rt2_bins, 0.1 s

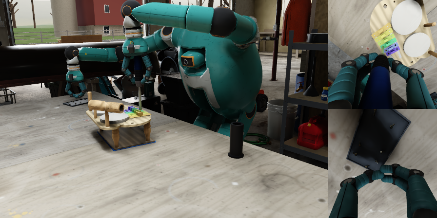R 538 -467 41, 0 -1 -100, -68 73 0, 0, tips 0 -5 128, 12 3 129, -12 4 130. L 534 130 209, -5 2 -100, 69 -72 -5, 17, tips 0 18 145, 12 -18 146, -12 -15 147. Base. Camera 1105 1008 383, -59 -76 -26, -79 62 -3

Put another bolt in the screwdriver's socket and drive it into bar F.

0 128 128 128 128 128 128 255 128 128 128 128 128 128 128 128 128 127 127 128 128 128 128 251 128 128 128 128 128 128 128 128 128 128 128 128
